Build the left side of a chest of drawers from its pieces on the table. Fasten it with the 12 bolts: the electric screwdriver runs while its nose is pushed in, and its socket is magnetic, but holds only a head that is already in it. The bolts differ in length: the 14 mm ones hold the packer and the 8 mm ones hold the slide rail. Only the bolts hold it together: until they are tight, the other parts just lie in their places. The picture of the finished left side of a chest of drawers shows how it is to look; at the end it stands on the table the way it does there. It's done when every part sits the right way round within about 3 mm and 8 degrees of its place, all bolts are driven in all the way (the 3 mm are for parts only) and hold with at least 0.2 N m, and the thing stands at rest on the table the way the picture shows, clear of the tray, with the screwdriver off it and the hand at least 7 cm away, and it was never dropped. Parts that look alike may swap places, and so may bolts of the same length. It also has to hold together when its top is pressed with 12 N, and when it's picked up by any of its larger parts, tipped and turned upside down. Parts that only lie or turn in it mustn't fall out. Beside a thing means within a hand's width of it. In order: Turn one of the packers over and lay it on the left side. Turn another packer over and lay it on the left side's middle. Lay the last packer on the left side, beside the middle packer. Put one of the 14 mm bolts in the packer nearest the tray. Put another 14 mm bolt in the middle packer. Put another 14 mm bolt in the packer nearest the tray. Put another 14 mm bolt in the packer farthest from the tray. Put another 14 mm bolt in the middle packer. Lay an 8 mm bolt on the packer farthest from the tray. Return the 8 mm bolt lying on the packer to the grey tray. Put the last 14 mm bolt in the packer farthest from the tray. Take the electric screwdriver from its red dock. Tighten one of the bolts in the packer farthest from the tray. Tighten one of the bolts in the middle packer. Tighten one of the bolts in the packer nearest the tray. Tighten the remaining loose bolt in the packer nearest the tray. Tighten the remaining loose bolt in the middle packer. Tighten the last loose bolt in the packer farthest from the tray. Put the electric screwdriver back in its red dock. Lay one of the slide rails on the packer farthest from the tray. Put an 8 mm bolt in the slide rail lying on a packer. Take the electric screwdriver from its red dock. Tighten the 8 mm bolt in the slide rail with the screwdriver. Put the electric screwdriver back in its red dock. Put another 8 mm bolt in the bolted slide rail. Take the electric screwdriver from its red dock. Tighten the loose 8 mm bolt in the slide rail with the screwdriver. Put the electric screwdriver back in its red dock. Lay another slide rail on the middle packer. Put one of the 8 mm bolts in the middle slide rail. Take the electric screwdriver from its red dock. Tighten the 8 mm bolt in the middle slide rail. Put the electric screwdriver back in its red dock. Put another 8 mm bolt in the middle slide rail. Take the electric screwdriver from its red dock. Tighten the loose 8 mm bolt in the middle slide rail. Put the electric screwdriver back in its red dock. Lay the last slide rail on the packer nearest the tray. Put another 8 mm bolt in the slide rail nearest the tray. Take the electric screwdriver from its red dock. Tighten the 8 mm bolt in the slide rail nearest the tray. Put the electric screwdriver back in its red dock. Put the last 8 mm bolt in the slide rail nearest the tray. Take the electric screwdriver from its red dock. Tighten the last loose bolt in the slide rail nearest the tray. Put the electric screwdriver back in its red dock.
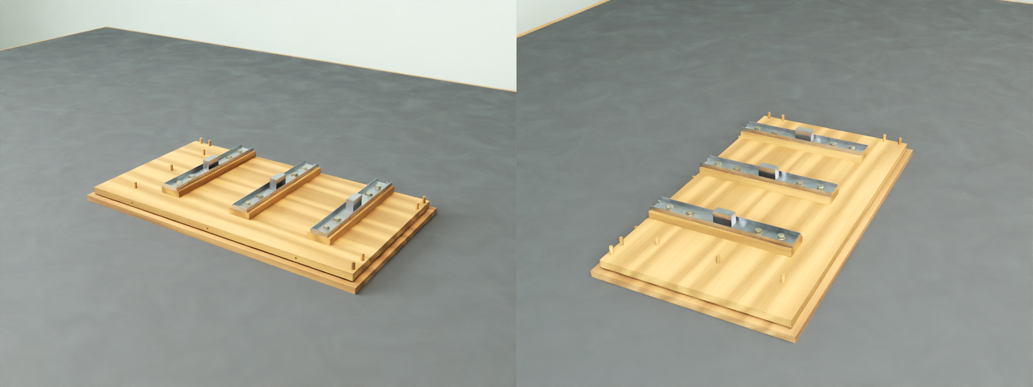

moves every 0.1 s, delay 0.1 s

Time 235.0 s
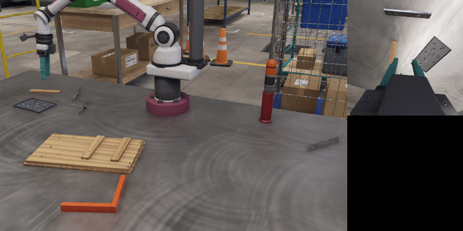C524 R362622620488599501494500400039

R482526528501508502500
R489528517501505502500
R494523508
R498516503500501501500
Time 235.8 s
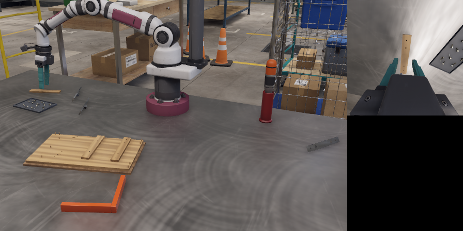C524 R358634626487599502487500401039

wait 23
R500501500
R500503501
R500506501
R500509501
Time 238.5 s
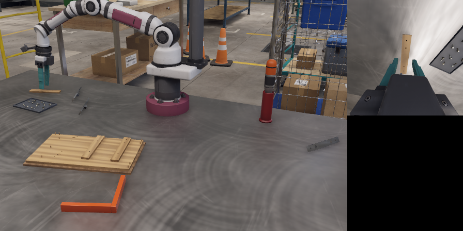C524 R358636626487599502488500401039

R500509501
R500507500
R500505500
R500504500
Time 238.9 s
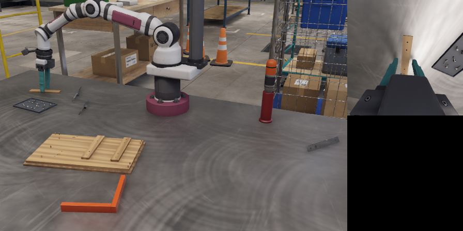C524 R358639626487599502487500401039

R500503500
R500502499
hold
R500501500
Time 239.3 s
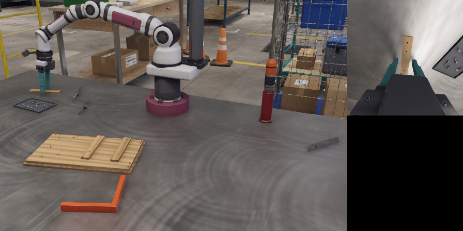C524 R358640626487599502488500401039

R499500500500500500460
R500500500
R500500500
hold
